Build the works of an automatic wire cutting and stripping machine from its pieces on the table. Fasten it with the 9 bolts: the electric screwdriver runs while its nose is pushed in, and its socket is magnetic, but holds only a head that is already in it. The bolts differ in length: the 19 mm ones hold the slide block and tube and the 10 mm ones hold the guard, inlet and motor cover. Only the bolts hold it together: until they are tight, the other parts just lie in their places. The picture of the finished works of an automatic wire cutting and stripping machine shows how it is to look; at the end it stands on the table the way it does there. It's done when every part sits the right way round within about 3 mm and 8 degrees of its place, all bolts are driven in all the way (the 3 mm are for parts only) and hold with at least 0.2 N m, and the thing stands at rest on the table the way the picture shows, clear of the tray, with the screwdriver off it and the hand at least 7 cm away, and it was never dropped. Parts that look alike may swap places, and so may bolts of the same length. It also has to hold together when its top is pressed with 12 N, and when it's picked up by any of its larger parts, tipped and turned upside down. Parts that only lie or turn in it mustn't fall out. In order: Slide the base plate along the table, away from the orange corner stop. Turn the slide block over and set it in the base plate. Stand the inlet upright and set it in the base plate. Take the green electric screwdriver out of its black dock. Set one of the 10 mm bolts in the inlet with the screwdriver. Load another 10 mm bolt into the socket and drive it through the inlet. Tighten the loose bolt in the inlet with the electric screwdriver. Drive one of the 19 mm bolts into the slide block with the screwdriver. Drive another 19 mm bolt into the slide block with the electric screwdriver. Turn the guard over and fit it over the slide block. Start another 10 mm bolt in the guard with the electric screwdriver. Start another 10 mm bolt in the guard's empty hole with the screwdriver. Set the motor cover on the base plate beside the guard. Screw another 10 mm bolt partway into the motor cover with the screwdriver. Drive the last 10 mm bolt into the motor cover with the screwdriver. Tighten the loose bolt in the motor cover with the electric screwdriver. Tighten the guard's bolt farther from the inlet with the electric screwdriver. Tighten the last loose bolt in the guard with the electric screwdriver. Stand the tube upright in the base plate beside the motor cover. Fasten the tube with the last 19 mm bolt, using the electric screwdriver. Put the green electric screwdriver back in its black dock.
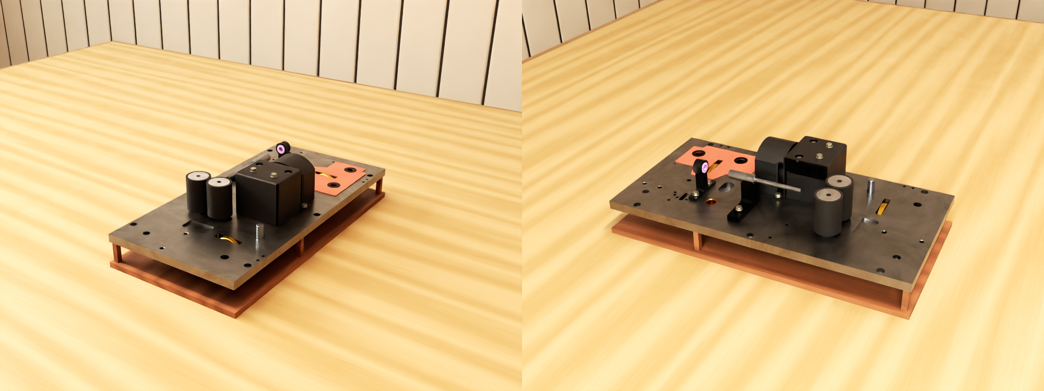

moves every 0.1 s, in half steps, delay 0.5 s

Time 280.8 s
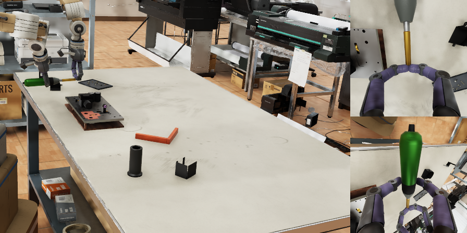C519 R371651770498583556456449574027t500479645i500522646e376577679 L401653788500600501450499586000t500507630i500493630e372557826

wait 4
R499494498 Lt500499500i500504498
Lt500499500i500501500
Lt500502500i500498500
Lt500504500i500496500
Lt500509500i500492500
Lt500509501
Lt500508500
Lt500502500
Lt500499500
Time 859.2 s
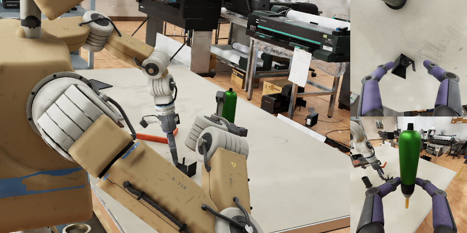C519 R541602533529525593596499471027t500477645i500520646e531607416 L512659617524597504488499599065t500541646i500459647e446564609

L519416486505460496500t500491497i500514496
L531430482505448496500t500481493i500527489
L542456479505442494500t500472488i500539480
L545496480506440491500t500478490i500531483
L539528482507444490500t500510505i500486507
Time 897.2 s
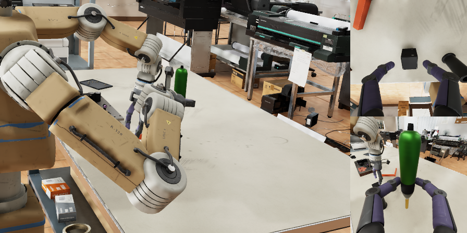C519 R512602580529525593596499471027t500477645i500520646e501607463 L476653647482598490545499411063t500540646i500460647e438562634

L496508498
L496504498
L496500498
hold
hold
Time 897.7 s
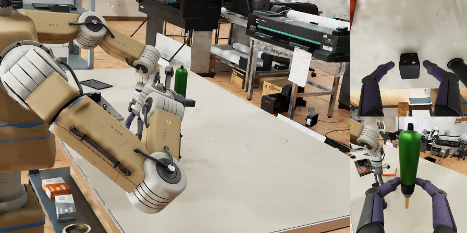C519 R512602580529525593596499471027t500477645i500520646e501607463 L475662646483598490545499411063t500540646i500460647e438568634

Lt500492500i500508500
Lt500488500i500512500
Lt500488500i500512500
Lt500499500i500502500
Lt500492498i500512497
Lt500481494i500528490
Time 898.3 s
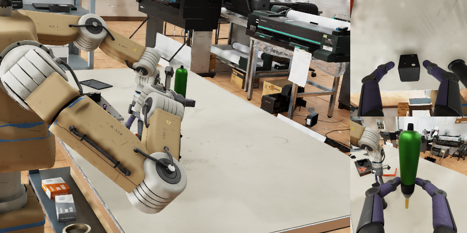C519 R512602580529525593596499471027t500477645i500520646e501607463 L476663646483598490545499411063t500540646i500460647e439570633

Lt500471489i500541482
Li500539482
Lt500470488i500541481
hold
hold
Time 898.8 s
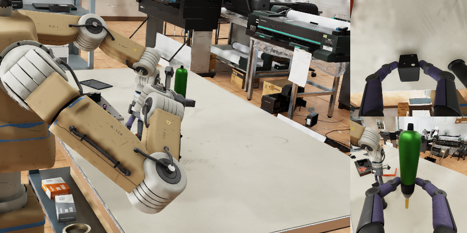C519 R512602580529525593596499471027t500477645i500520646e501607463 L476663646483598490545499411042t500530646i500471646e439570633

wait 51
L494492499
L494488499
L496476505498498494500
L498460511497498490500
L500444527493498480500
L499434543489498471500
L498430561485496459500
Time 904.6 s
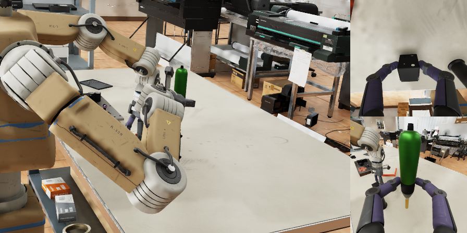C519 R512602580529525593596499471027t500477645i500520646e501607463 L476663646483598490545499411040t500528645i500472646e439569633

L497432577482494451500
L492438588482492449500
L484448593486490451500
L476456597490488455500
L470460598494486458500
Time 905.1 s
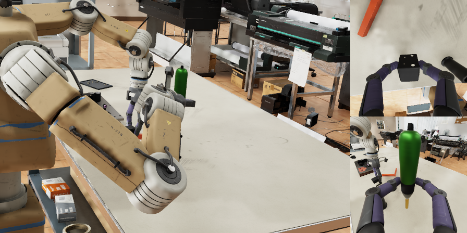C519 R512602580528525593596499471027t500477645i500520646e501607463 L477651653500599485546487412040t500528645i500472646e429560646

L461464596499486461500
L452466594501484464500
L446472592505484466500
L443478588509484469500
L434484586514484472500
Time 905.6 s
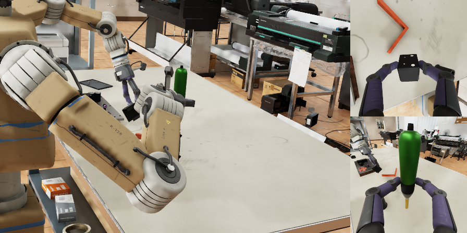C519 R512602581528525593596499471027t500477645i500520646e501607463 L475638676542587475540458419040t500528645i500472646e400557666

L426488579517484475500
L420492573522484476500
L419494572525484477500
L417496566531486478500
L416500561535486480500
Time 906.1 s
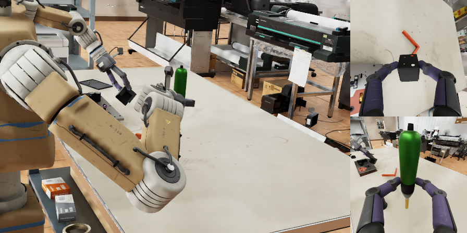C519 R512602581528525593596499471027t500477645i500520646e501607463 L462631701569571486537450422040t500528645i500472646e376562670

L413506554540486481500
L407512548545488480500
L407518538546490481500
L411524528548492485500
L427526516545494484500
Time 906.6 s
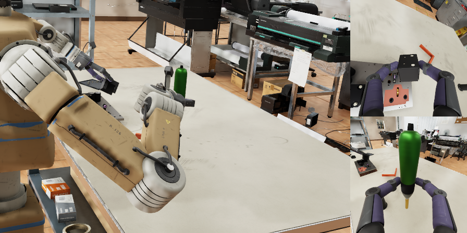C519 R512602581529525593596499471027t500477645i500520646e501607463 L442630721582556511538460417040t500528645i500472646e356568668

L448526506537498486500
L468526496525500490500
L484520492512500493500t500472489
L494512492506500495500
Li500540482
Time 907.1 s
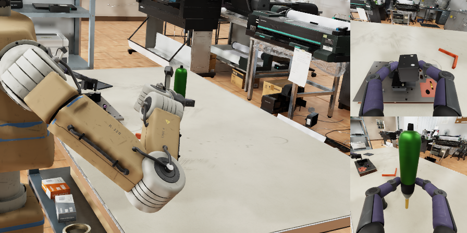C519 R512602581529525593596499471027t500477645i500520646e501607463 L419635734586535537543489410039t500528645i500472646e348572665

hold
hold
hold
hold
hold
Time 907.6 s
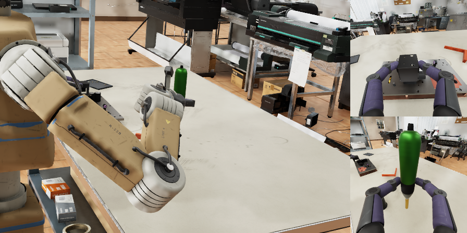C519 R512602581529525593596499471027t500477645i500520646e501607463 L412640734588523541542501409039t500527645i500472646e355591662

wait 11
L502494499
L510492503
L516492505
L519490506
L516490505
hold
hold
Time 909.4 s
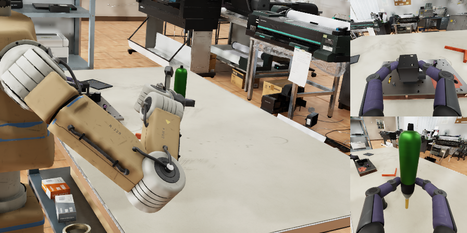C519 R512602581529525593596499471027t500477645i500520646e501607463 L413640734588523542543501410039t500527645i500472646e355593662

hold
hold
hold
hold
hold
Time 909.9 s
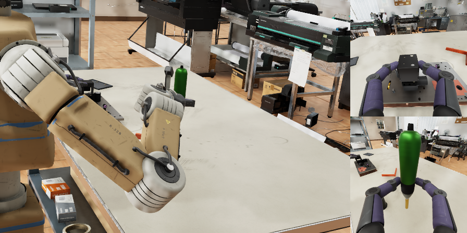C519 R512602581529525593596499471027t500477645i500520646e501607463 L416640737588523542543501410039t500527645i500472646e358594662

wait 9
L501496494
L501498494
L499500496
L499502496
L499502496
L499504496
L499506496
L499506496
L501506494
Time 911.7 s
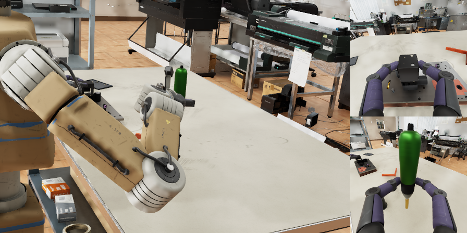C519 R512602581529525593596499471027t500477645i500520646e501607463 L416640736588523542543501410039t500527645i500472646e358595662

L501506494
L502508493
L501508494
L501506494t500473490
L501506494
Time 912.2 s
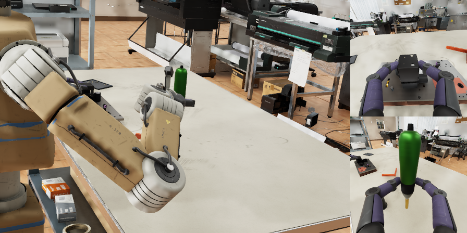C519 R512602581529525593596499471027t500477645i500520646e501607463 L416643736588523542543501410039t500527645i500472646e359600659

L501508494
L499508496i500540483
L499490496t500474490
hold
Li500540482
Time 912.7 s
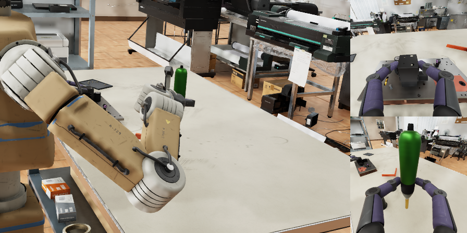C519 R512602581529525593596499471027t500477645i500520646e501607463 L417646736588523542543501410039t500527645i500472646e360603658

hold
hold
hold
hold
hold
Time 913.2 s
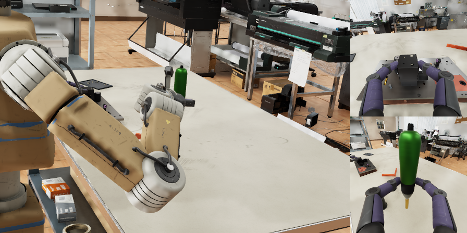C519 R512602581529525593596499471027t500477645i500520646e501607463 L417646736588523542543501410039t500527645i500471646e361604657

Li500539483
hold
hold
Lt500475491
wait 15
L501496494502500499500
L501498494
L500500493500500497500
L500502493
L501506492
L499494496i500538484
L500490493
Lt500476491
L501494494
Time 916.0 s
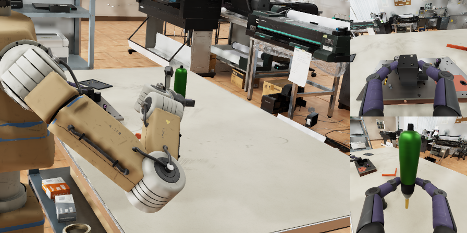C519 R512602581529525593596499471027t500477645i500520646e501607463 L417647736588522542543501410039t500527645i500471646e361605657

Li500539483
hold
hold
hold
hold
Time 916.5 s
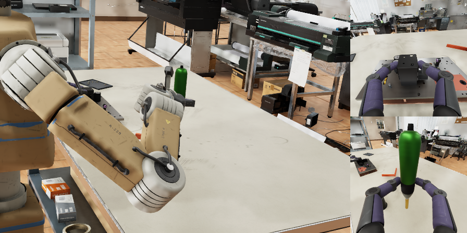C519 R512602581529525593596499471027t500477645i500520646e501607463 L417647736588522542543501410039t500527645i500471646e361605657

Li500538484
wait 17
L500494493
L501494492
L501494492502498499500
L501498492
L501500492i500539483
L501504492
L501494494
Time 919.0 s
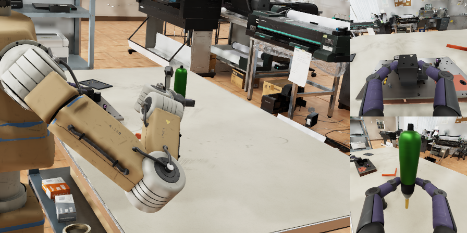C519 R512602581529525593596499471027t500477645i500520646e501607463 L417647736588522542543501410039t500527645i500471646e361605657

L501490494
hold
hold
hold
hold
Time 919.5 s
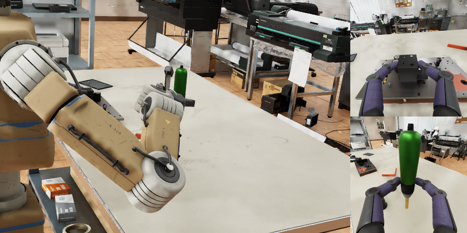C519 R512602581529525593596499471027t500477645i500520646e501607463 L417648735588521543544502410039t500526645i500471646e361606656

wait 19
L502494493
hold
L501496492
L501500492497498500500
L502504493
L501492494500500500500
hold
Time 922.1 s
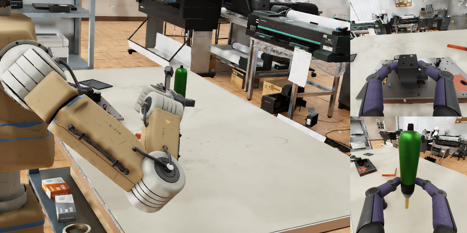C519 R512602581529525593596499471027t500477645i500520646e501607463 L417647736588521543544502410039t500526645i500471646e361605657

hold
hold
hold
hold
hold
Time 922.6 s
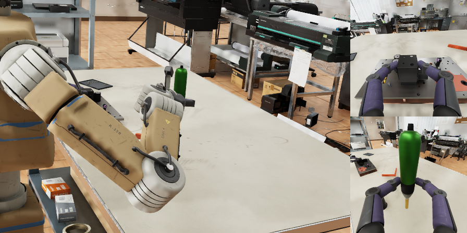C519 R512602581529525593596499471027t500477645i500520646e501607463 L417648736587521544544501410039t500526645i500471646e361605657

Lt500477492
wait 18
L502494493
L502496493
L501498492498498501500
L501500492
L501494494500500500500
hold
L501492494499500498500
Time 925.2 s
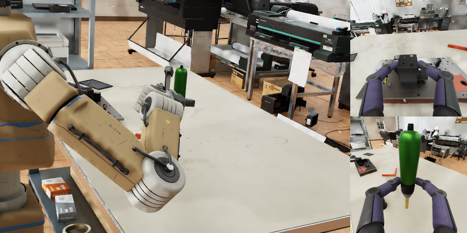C519 R512602581529525593596499471027t500477645i500520646e501607463 L417647736587521544544501410039t500526645i500471646e361605657

hold
hold
hold
hold
hold
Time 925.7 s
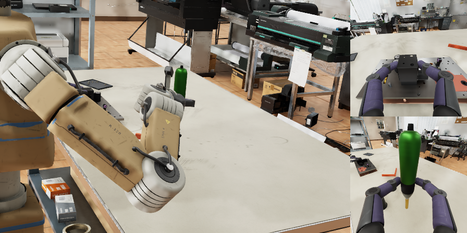C519 R512602581529525593596499471027t500477645i500520646e501607463 L417647736587522544545502411039t500527645i500471646e361605657

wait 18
L501494492
L501494492499498498500
L502496493
L502498493t500478492
L501502494
L500506493499500498500
L501492494
L501488494
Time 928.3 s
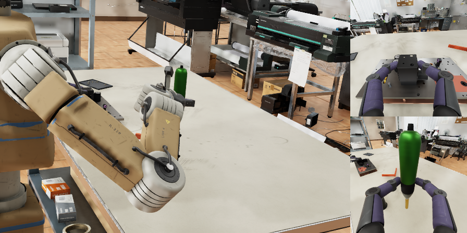C519 R512602581529525593596499471027t500477645i500520646e501607463 L417647736587522545546501411039t500526645i500471646e360604657

L501488494500500500500
hold
hold
hold
hold
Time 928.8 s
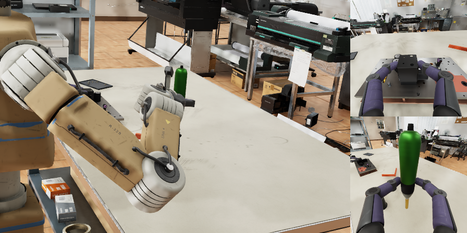C519 R512602581529525593596499471027t500477645i500520646e501607463 L417648736587521545546500411039t500527645i500471646e361605657

hold
hold
hold
hold
hold
hold
hold
hold
hold
hold
hold
hold
hold
hold
hold
hold
hold
hold
Li500539482
hold
hold
hold
hold
hold
hold
hold
hold
hold
hold
hold
hold
hold
hold
hold
hold
hold
hold
hold
hold
hold
hold
hold
hold
hold
hold
hold
hold
hold
hold
hold
hold
hold
hold
hold
hold
hold
hold
hold
hold
hold
hold
hold
hold
hold
hold
hold
hold
hold
hold
hold
hold
hold
hold
hold
hold
Lt500478493
hold
hold
hold
hold
Li500538483
Lt500479493
hold
Li500537483
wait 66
L500492493
L502488493
L502484493e494480512
L501480492i500538483e489466518
L500476493e485456521
L500472493
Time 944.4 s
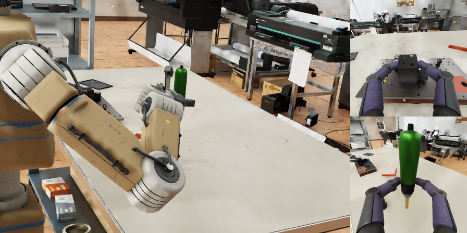C519 R512602581529525593596499471027t500477645i500520646e501607463 L417647736587521545546500411039t500527646i500471646e361605657

L500470493
L498468494
L498468494
L498472497
L498480497t500477492
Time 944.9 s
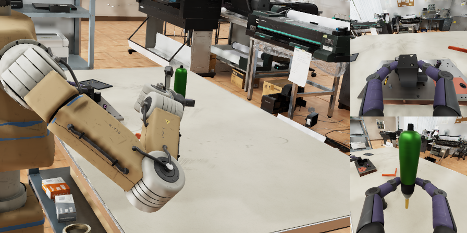C519 R512602581529525593596499471027t500477645i500520646e501607463 L417645736587521545546500411039t500527646i500471646e358598660

L498488497
L499490498i500536484
hold
hold
hold
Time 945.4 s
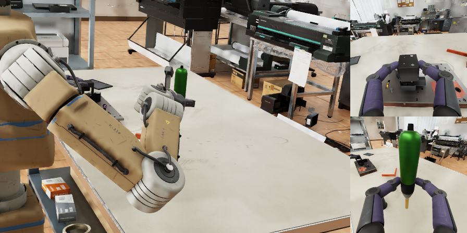C519 R512602580529525593596499471027t500477645i500520646e500607463 L416639735587521545546500411039t500528646i500472646e355587664

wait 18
L501494494
L501494484
L503492473
L504490455502500499500
L507488438503500500500
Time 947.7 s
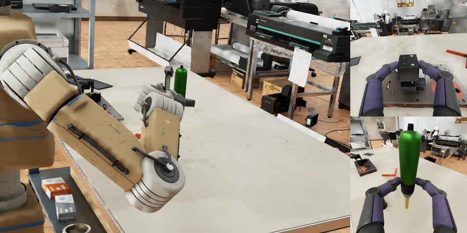C519 R512602581529525593596499471027t500477645i500520646e500607463 L416638735587521545546500411039t500528646i500472646e354586664

L504490440
L501492454
L500496476
L500496490
hold
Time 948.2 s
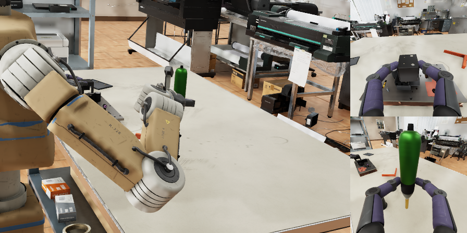C519 R512602581529525593596499471027t500477645i500520646e500607463 L417637729587521545546500411039t500528646i500472646e351581664

L499494498502502499500
hold
Li500536485
hold
hold
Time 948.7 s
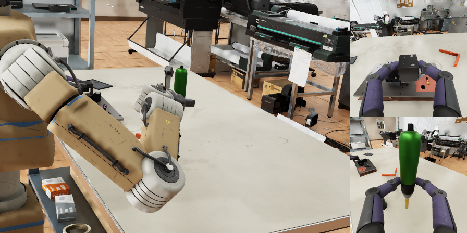C519 R512602581529525593596499471027t500477645i500520646e500607463 L418636722587521545546501411039t500528646i500472646e346575664

B501505499
B502518497
B504531495
B505537494
B505533494
B502518496
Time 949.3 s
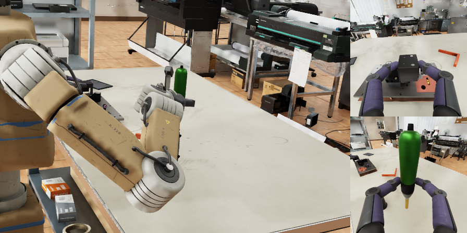C519 R512602581529525593596499471027t500477645i500520646e501607463 L418636722587521545545502411039t500528646i500472646e347576664

hold
hold
hold
hold
hold
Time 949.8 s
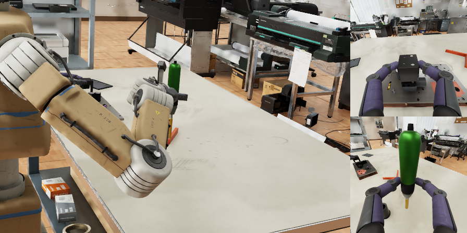C519 R507602594530525592595499469027t500477645i500520646e495607474 L416637737588521543544501410039t500528646i500472646e344576677

hold
Li500535485
hold
hold
hold
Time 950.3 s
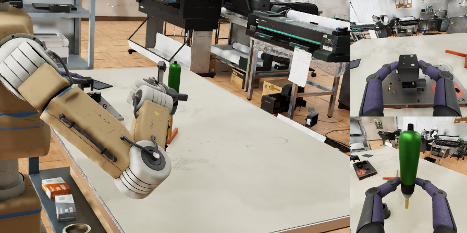C519 R507602593530525592595499469027t500477645i500520646e494607475 L416636736588521543544501410039t500528646i500472646e344576679

Li500536485
hold
hold
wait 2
Lt500477491
Li500535485
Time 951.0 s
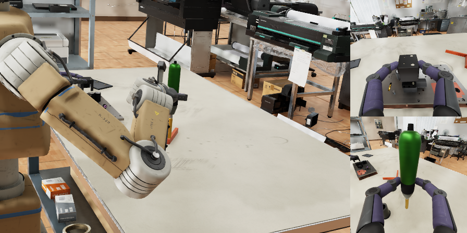C519 R507602593530525592595499469027t500477645i500520646e494607475 L416636736588520543544501410039t500528646i500472646e344576679

hold
Lt500476491i500536485
Lt500475491i500537484
Li500538484
L499498498
L500504500500504500500
L501512502498506501500i500537484
L501514502
L499512498
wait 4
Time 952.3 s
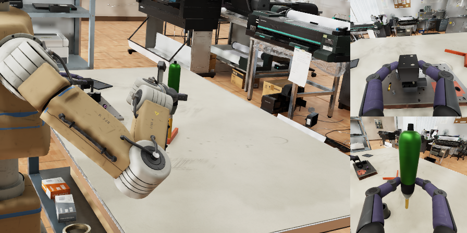C519 R507602593530525592595499469027t500477645i500520646e494607475 L416638736589521541542501409039t500528646i500472646e345578679

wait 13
L498500497
L500502497
L500506497500500497500
L500506497
L500508497
L500506497
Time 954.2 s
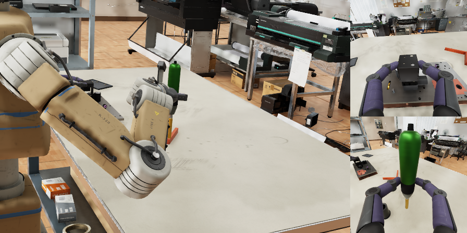C519 R507602593530525592595499469027t500477645i500520646e494607475 L416640736589521541541501409039t500528646i500472646e346580679

L499506498
L498506497
L499506496
L499506496
L502508496
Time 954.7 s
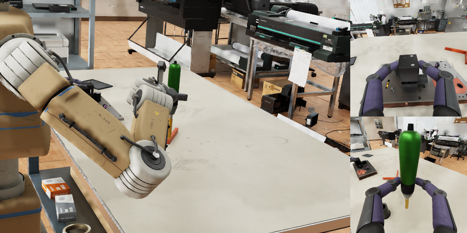C519 R507602593530525592595499469027t500477645i500520646e494607475 L416642736589520540541500409039t500528646i500472646e348583679

L502508496
L500506497
L499506496
L498508497i500537485
L498508497
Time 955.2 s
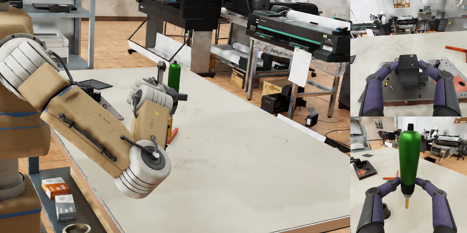C519 R507602593530525592595499469027t500477645i500520646e494607475 L416645736589520541541501409039t500528646i500472646e350586679

L498508497
L499508496
L500506497
L500506497
L499504496
